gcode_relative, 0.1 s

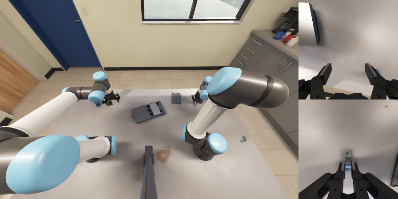R 495 -480 802, 0 1 -100, 24 97 1, 14. L 399 299 930, -1 1 -100, -33 94 1, 80. Camera -86 -1 1616, 60 -1 -80, -1 -100 0

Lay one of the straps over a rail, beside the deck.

T1 G91 G1 X-1.0 Y16.6 Z9.3 A0.0 B0.2 C-2.3 S0.0
